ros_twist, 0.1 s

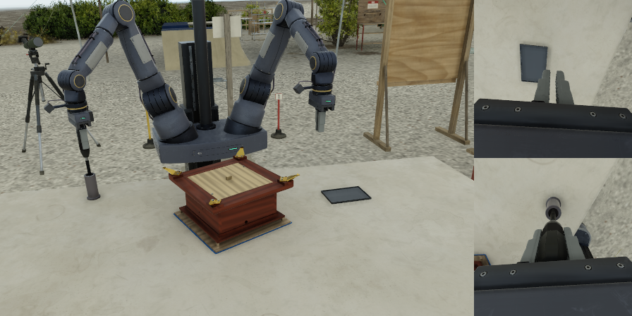R 215 -497 210, 0 0 -100, -95 -30 0, 31. L 465 291 242, 0 -1 -100, -100 10 0, 8. Base. Camera 1624 -367 659, -89 27 -37, 30 95 -3

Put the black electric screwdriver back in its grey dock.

right_twist: {linear: {x: -0.001, y: -0.001, z: -0.127}, angular: {x: 0.00, y: 0.00, z: 0.00}}
right_gripper: {position: 0.021}
left_twist: {linear: {x: 0.000, y: 0.000, z: 0.000}, angular: {x: 0.00, y: 0.00, z: 0.00}}
left_gripper: {position: 0.009}
cmd_vel: {linear: {x: 0.000, y: 0.000}, angular: {z: 0.00}}
